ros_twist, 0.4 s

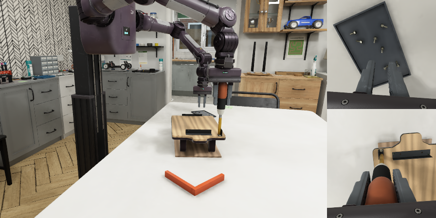R 606 -252 212, 0 -1 -100, -96 -27 0, 35. L 469 324 58, 0 0 -100, -99 -15 0, 20. Base. Camera 633 -1108 395, -27 93 -25, 96 28 1

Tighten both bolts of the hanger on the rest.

right_twist: {linear: {x: 0.002, y: 0.000, z: -0.005}, angular: {x: 0.00, y: 0.00, z: 0.00}}
right_gripper: {position: 0.000}
left_twist: {linear: {x: 0.000, y: 0.001, z: 0.000}, angular: {x: 0.00, y: 0.00, z: 0.00}}
left_gripper: {position: 0.020}
cmd_vel: {linear: {x: 0.000, y: 0.000}, angular: {z: 0.000}}
